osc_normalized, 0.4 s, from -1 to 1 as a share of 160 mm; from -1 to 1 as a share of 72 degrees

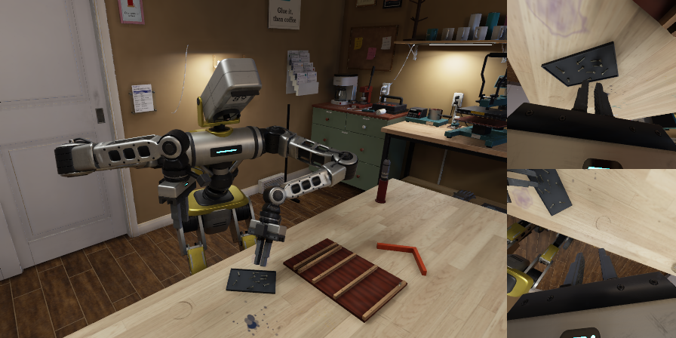R 384 -225 255, 0 0 -100, 77 -64 0, 27. L 399 2 63, 36 -39 -84, 86 49 14, 12. Base. Camera 1121 -346 679, -85 38 -36, 41 91 0

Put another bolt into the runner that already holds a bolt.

[0.000, 0.000, 0.000, 0.000, 0.000, 0.000, 0.50, -0.157, -0.268, -0.009, -0.134, 0.027, 0.041, 0.78, 0.000, 0.000, 0.000]
